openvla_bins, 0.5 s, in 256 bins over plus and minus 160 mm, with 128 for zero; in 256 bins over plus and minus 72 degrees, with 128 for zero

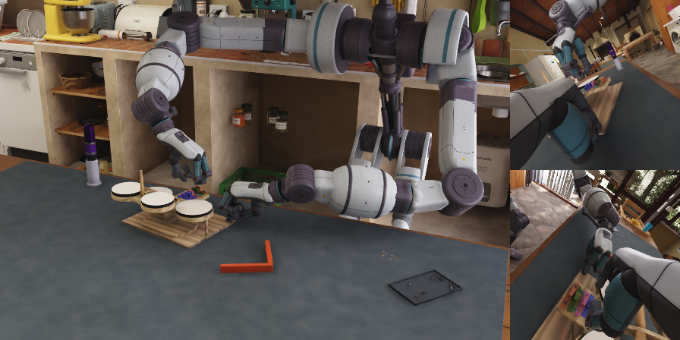R -190 40 1742, -1 93 37, 85 20 -48, 13, tips 24 35 133, 26 82 136, 8 55 93. L -71 140 1737, -44 76 48, 88 48 6, 0, tips 29 -54 100, 26 -60 154, 8 -54 93. Base. Camera 1547, 0 -93 -37

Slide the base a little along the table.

128 128 128 128 128 128 27 128 128 128 128 128 128 128 128 128 128 128 128 128 128 128 0 128 128 128 128 128 128 128 128 128 128 128 128
